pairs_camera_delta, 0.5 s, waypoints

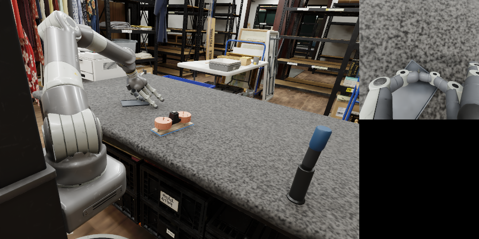R -211 -113 1275, 22 71 67, 83 22 -51, 0, tips 0 -11 158, 30 118 163, 0 8 160, -30 118 163. Base. Camera 427, 7 -92 -40

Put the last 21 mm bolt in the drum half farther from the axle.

position x=-3 y=-2 z=-3 rotation rx=+0.6 ry=-0.4 rz=-0.3 thumb thumb_x=+0 thumb_y=+6 thumb_z=-4 index index_x=+0 index_y=-9 index_z=+6 middle middle_x=+0 middle_y=-10 middle_z=-6 ring ring_x=+0 ring_y=-8 ring_z=+6 | base forward=+0 left=+0 turn_left=+0.0
